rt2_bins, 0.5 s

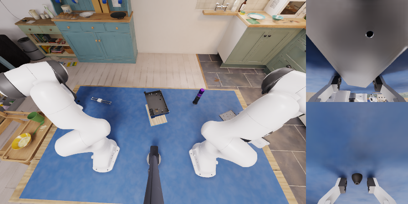R 169 -701 16, -16 16 -97, -71 -71 0, 38. L 291 680 16, -12 -40 -91, 95 -31 1, 59. Camera -89 3 901, 55 2 -83, 4 -100 0

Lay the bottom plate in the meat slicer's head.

0 128 128 128 128 128 128 135 126 124 128 128 128 128 70
